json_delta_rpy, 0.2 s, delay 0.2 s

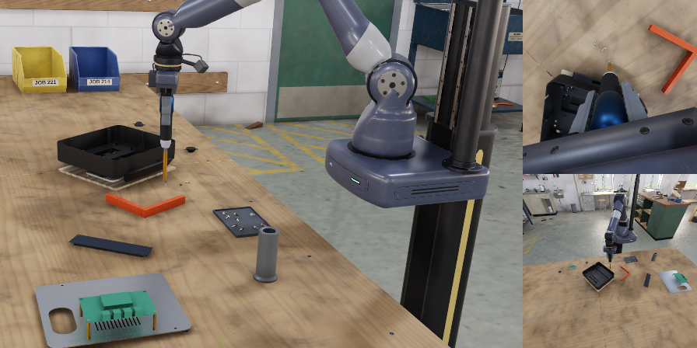R 520 -254 176, 0 1 -100, 35 94 0, 34. Base. Camera 1024 1420 664, -39 -86 -33, -92 39 8

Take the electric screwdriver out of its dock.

{"arm": {"position": {"x": -0.3, "y": 0.2, "z": 0.1}, "rotation": {"roll": -0.2, "pitch": 0.1, "yaw": 0.0}, "grip": 0.00}}
